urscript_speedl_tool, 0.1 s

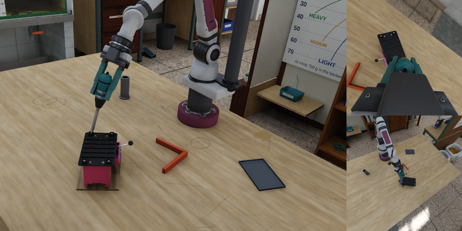R -173 462 920, -32 84 -44, -92 -17 34, 37. Camera 699, 5 49 87, 100 -9 0

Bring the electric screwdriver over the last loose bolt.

speedl(in_tool([0.000, 0.000, 0.000, 0.00, 0.00, 0.00]), a=5)
rq_move(169)
